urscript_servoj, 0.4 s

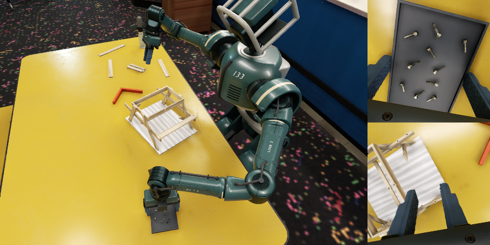R joints 76 70 -38 121 96 -108 49, 391 -303 278, 32 12 -94, 2 -99 -12, 31. L joints 71 48 -76 82 77 -87 -69, 525 304 13, 1 1 -100, -98 20 0, 96. Torso joints 293. Base. Camera 606 723 885, -26 -66 -70, -93 36 0
servoj([1.3243, 1.2200, -0.6615, 2.1155, 1.6789, -1.8817, 0.8616]) # right
rq_move(184) # right
servoj([1.2329, 0.8374, -1.3309, 1.4313, 1.3409, -1.5248, -1.1990]) # left
rq_move(34) # left
set_torso([0.293])
set_base([0.000, 0.000, 0.0000])

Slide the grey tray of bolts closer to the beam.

servoj([1.3223, 1.2233, -0.6606, 2.1185, 1.6793, -1.8792, 0.8614]) # right
servoj([1.1773, 1.0014, -1.3258, 1.7630, 1.3475, -1.5216, -1.0345]) # left
rq_move(56) # left
set_base([0.000, 0.000, -0.0003])
